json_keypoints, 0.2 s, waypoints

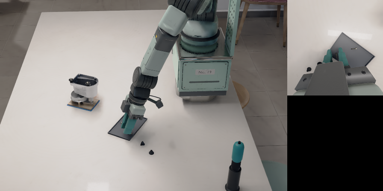R 308 298 37, 32 10 -94, 28 -96 0, 24. Camera 282 1589 1091, -3 -82 -57, -100 4 -1
{"arm": {"points": [269.3, 286.2, 149.9, 301.9, 318.8, 37.0, 314.3, 276.8, 37.0]}}

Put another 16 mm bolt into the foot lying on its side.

{"arm": {"points": [268.6, 285.1, 144.7, 302.1, 316.5, 32.0, 313.6, 278.4, 31.8]}}
